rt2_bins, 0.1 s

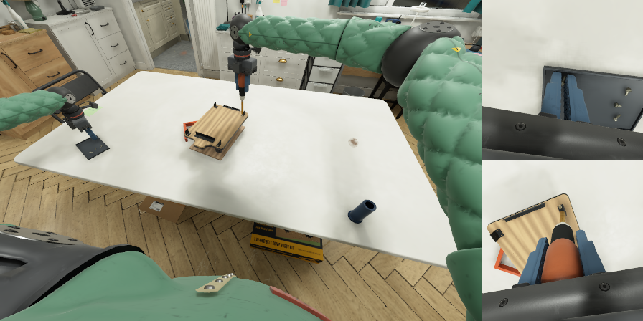R 855 198 226, -2 -2 -100, -33 -94 2, 34. L 592 893 16, -1 0 -100, -52 -85 0, 6. Camera 138 27 603, 63 15 -76, 24 -97 0

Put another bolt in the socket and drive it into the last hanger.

0 128 128 127 128 128 127 255 128 127 128 128 128 128 255
